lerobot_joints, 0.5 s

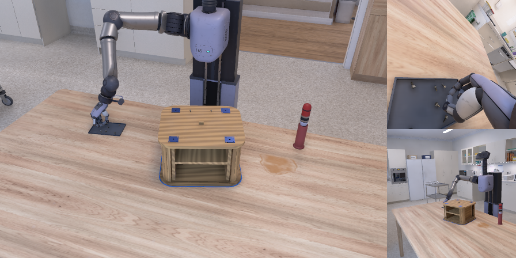R joints 114 62 22 98 53 38 -81, 464 -370 19, -12 10 -99, 77 -61 -16, 0, tips 15 34 90, 16 45 91, 6 37 55, -8 35 49. Torso joints 777. Base. Camera 1616 436 912, -79 -25 -56, -31 95 1
{"j1.pos": 113.6, "j2.pos": 61.8, "j3.pos": 21.8, "j4.pos": 98.4, "j5.pos": 53.3, "j6.pos": 38.2, "j7.pos": -80.7, "grip.pos": 0, "thumb_x.pos": 14.6, "thumb_y.pos": 33.6, "thumb_z.pos": 89.9, "index_x.pos": 15.8, "index_y.pos": 45.4, "index_z.pos": 90.7, "middle_x.pos": 5.7, "middle_y.pos": 37.2, "middle_z.pos": 55.1, "ring_x.pos": -8.4, "ring_y.pos": 35.1, "ring_z.pos": 49.2, "t1.pos": 777.0, "forward.pos": 0.0, "left.pos": 0.0, "turn_left.pos": 0.0}

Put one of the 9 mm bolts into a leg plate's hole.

{"j1.pos": 116.2, "j2.pos": 62.4, "j3.pos": 21.0, "j4.pos": 99.6, "j5.pos": 54.8, "j6.pos": 39.3, "j7.pos": -82.4, "grip.pos": 0, "thumb_x.pos": 14.7, "thumb_y.pos": 35.2, "thumb_z.pos": 89.0, "index_x.pos": 15.8, "index_y.pos": 44.6, "index_z.pos": 90.5, "middle_x.pos": 5.7, "middle_y.pos": 37.0, "middle_z.pos": 58.7, "ring_x.pos": -8.4, "ring_y.pos": 34.9, "ring_z.pos": 51.9, "t1.pos": 777.0, "forward.pos": -0.1, "left.pos": 0.1, "turn_left.pos": 0.0}
